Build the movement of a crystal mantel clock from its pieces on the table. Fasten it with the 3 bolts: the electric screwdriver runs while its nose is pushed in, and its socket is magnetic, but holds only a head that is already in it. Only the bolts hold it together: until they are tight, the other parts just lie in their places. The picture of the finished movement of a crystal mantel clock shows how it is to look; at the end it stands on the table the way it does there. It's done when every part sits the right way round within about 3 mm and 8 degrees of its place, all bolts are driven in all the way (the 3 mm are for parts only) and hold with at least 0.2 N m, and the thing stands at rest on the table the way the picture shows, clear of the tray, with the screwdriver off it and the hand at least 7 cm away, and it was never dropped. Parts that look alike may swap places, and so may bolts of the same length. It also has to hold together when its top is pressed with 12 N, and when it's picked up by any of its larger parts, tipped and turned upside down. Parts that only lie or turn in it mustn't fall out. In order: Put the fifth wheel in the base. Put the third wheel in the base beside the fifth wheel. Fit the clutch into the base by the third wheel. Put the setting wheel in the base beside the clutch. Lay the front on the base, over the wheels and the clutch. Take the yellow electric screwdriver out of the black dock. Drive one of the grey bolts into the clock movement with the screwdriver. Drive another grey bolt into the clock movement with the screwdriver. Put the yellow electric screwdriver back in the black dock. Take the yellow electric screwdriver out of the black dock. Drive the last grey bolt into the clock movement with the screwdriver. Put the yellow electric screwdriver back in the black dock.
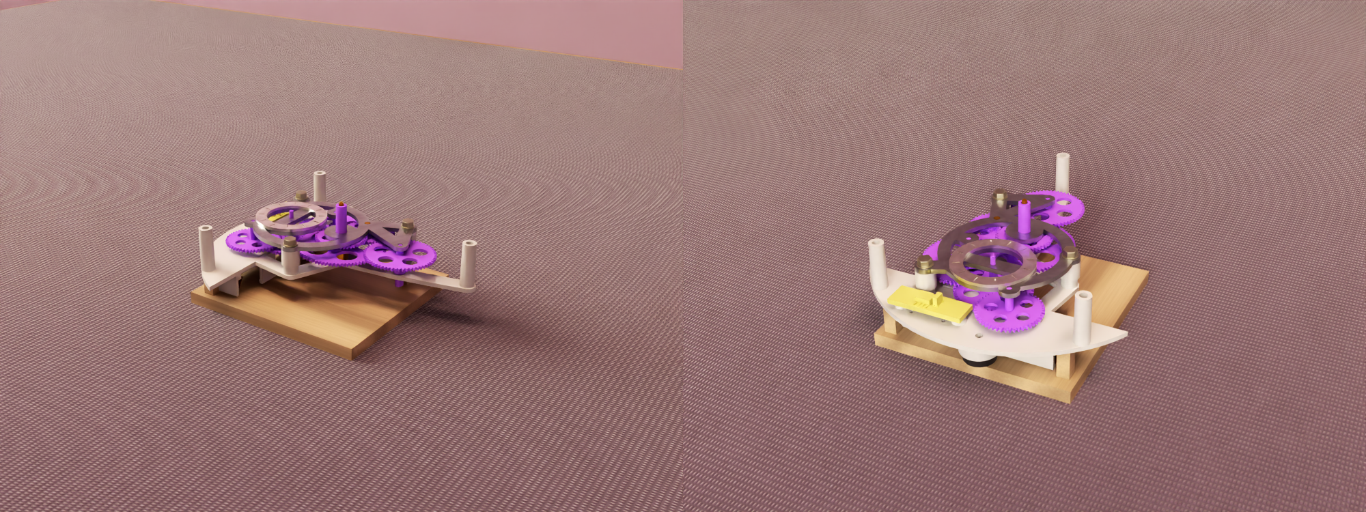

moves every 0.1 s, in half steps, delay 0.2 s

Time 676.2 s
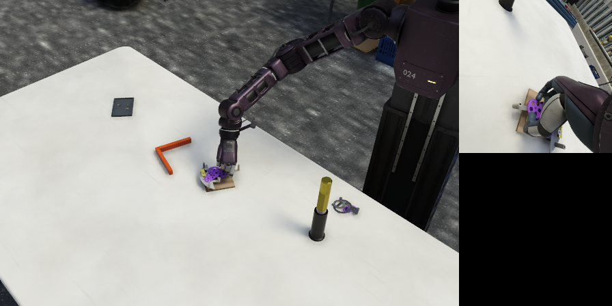C542 R503788545493599514495513401015t514520591i514558591m505537556r492535550l482534546e554714597

hold
hold
R501498498
hold
Rt500501499
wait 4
R504500498
R502500497t500502499
hold
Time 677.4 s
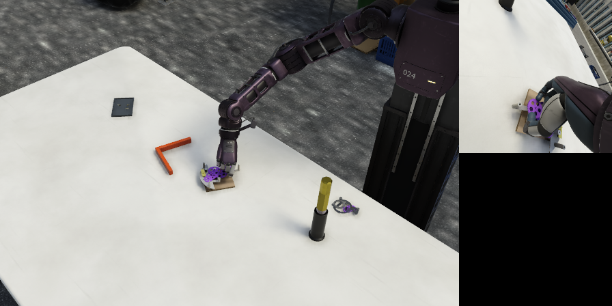C542 R503787545493599514495513401015t514520590i514558591m505537556r492535550l482534546e554714597

R502500497
R502502497
hold
hold
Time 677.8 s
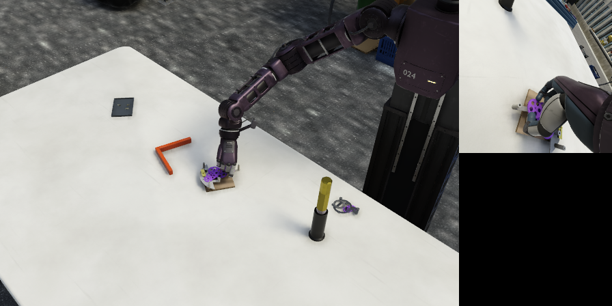C542 R503788545493599514495513401015t514520591i514558591m505537556r492535550l482534546e554714597

R500500496
hold
hold
R502500497
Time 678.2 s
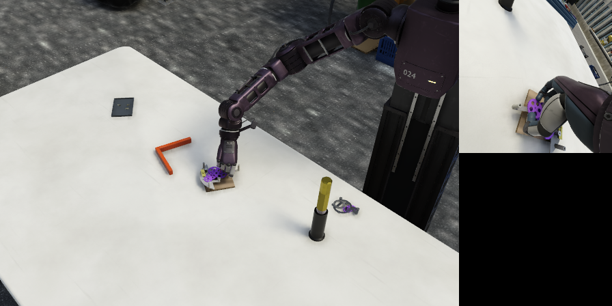C542 R503788545493599514495513401015t514520590i514558591m505537556r492535550l482534546e554714596

hold
R502500497
hold
R501500498
R502500501497500501500
R502500504493500500500
R501500506488500500500
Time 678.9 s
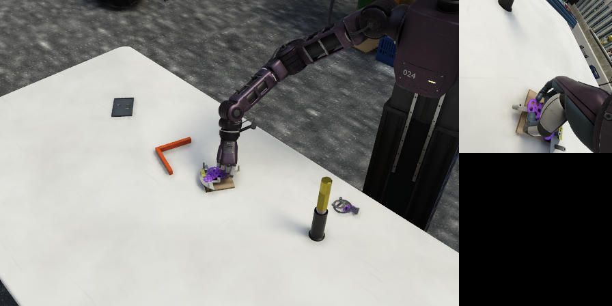C542 R503788544493599514495513401015t515520590i514558591m505537556r492535550l482534546e554714596

R501498506486500500500
R501498503487500502500t500501499
R502500501493500500500
hold
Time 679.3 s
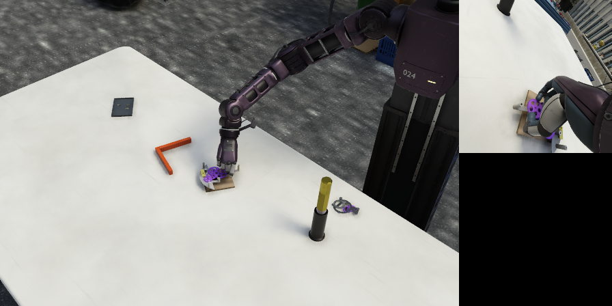C542 R503788545493600506496505400015t514520591i514558591m505537556r492535550l482534546e555715598

hold
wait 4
Rl500500499
Re512516491
hold
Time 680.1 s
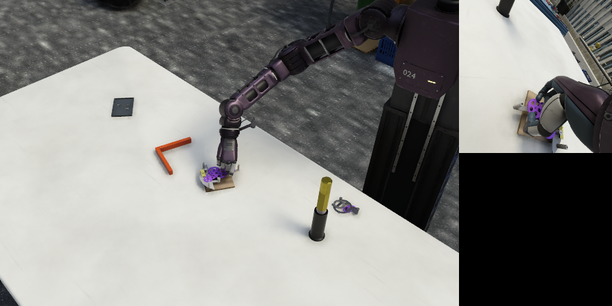C542 R503788545493600504495503400015t514520590i514558591m505537556r492535550l482534546e556715598

hold
hold
R500502500
hold
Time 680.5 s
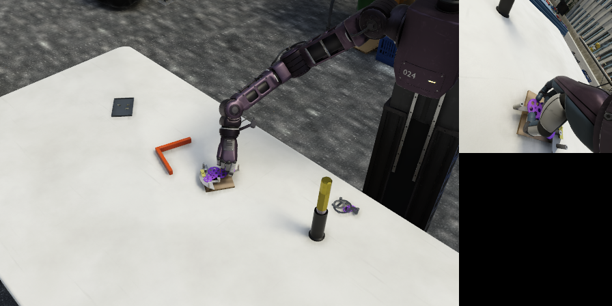C542 R503788545493600503495503400015t514520590i514558591m505537556r492535550l482534545e557717597

R501504498
R501504498
hold
R502502501
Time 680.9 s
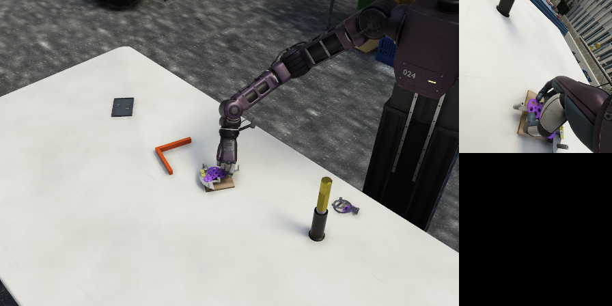C542 R503788545493600504496503400015t514520590i514558591m505537556r492535550l482534545e557718596

Rt499500500i500499500m500500501r500500501l500500501
Rt499497500i500503500m500500504r500500502l500499503
Rt499495501i499506500m500500505r500498503
R501498498i499506500m500500505r500498503
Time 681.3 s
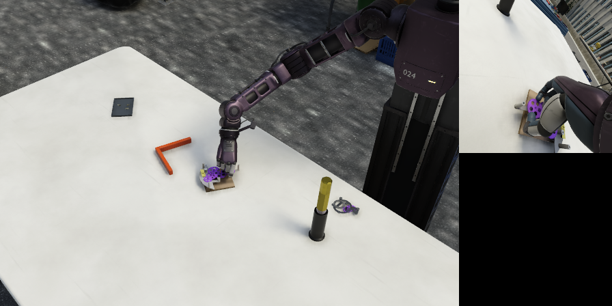C542 R503789545493600504495503400015t514520590i514558591m505537556r492535550l482534545e558718596

Rt500497500r500499503l500500501
Rl500500501
R501490498r500501502l500500502
R503478499
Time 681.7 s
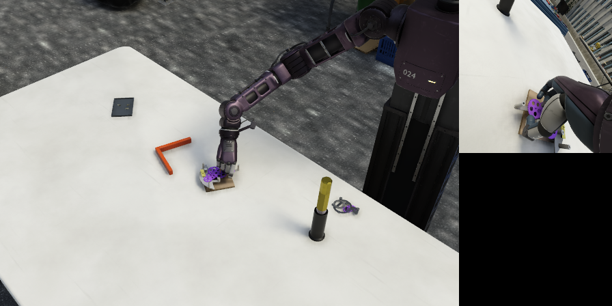C542 R503789545493600504495503400023t513515591i513564591m505537562r492533553l482533548e557718596

R501466498
R500460500
R496460500
R490462501
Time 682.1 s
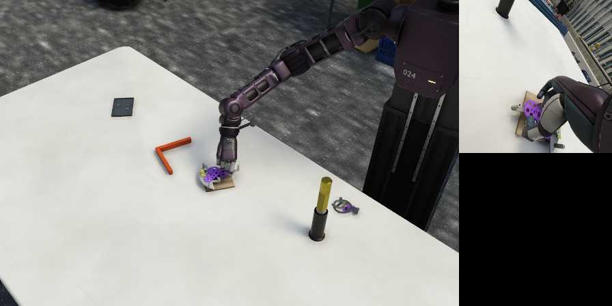C542 R503786545493600504495503400024t514514591i513564591m505537562r492534555l482533550e557716598

R488470500
R488478500
R494486499
hold
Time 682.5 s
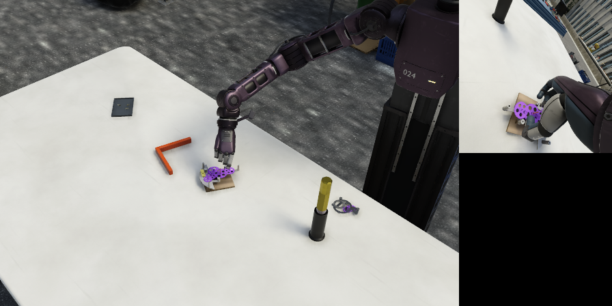C542 R501778545493600504495503400024t514514591i513564591m505537562r492534555l482533550e555713601

hold
hold
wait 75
R505494496
R512480489500498500500
